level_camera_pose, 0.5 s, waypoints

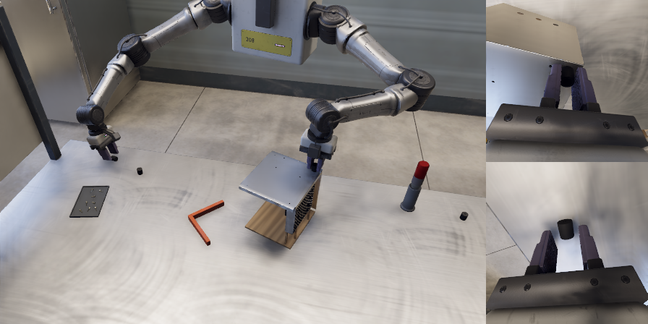R -524 931 1173, 22 97 -9, -39 0 -92, 33. L 215 749 890, 0 100 1, 89 0 -45, 19. Base. Camera 960, 0 64 77, 100 1 0
R369733543522597491461500408033 L554687473500600501589500455019 B500500500

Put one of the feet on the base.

R369736543522597491461500408000 L554687473500600501589500455034
